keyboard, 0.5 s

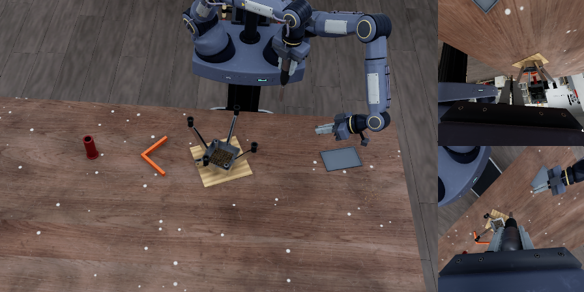R 247 1187 1186, -1 100 1, 77 1 -64, 31. L 405 1476 1159, -77 58 26, -43 -18 -88, 4. Base. Camera 1661, 2 81 59, 100 -2 0

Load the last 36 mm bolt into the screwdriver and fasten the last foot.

R> d27 f34 s13 x31 L> a80 r37 s2 i17 q4 j19 x4
